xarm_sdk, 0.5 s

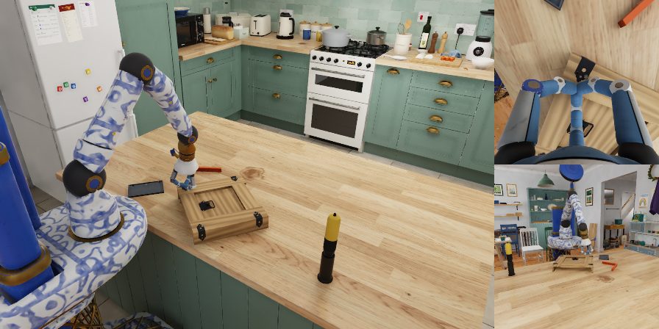R 467 37 74, 4 20 -98, 76 -64 -10, 0, tips 0 -7 132, 7 4 132, -7 4 132. Base. Camera -385 -884 868, 71 51 -49, 58 -81 0
arm.set_servo_cartesian([466.7, 37.4, 74.2, -174.0, -10.2, 48.8])
arm.set_gripper_position(0)
arm.move_thumb(0.0, -7.4, 131.7)
arm.move_index(6.7, 3.8, 131.6)
arm.move_middle(-7.5, 4.1, 132.2)
base.move(0.0, 0.0, 0.0)

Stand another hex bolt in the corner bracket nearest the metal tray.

arm.set_servo_cartesian([472.6, 56.4, 68.3, -174.0, -10.2, 48.8])
arm.set_gripper_position(2)
arm.move_thumb(0.0, -5.7, 129.9)
arm.move_index(3.2, 1.5, 128.8)
arm.move_middle(-3.4, 2.0, 128.5)
